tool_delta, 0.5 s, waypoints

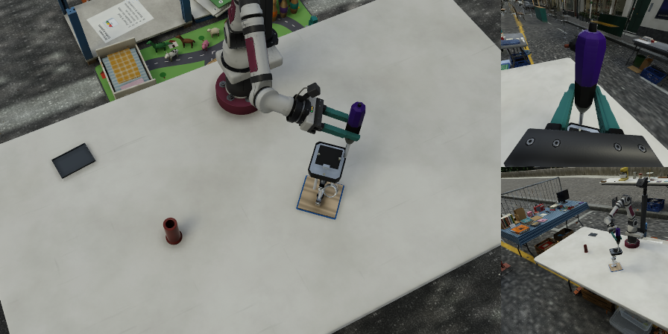R 251 1170 785, 93 35 -14, -15 0 -99, 34. Camera 1519, -1 87 50, 100 1 0

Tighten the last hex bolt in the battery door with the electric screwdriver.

R493499491500501499467
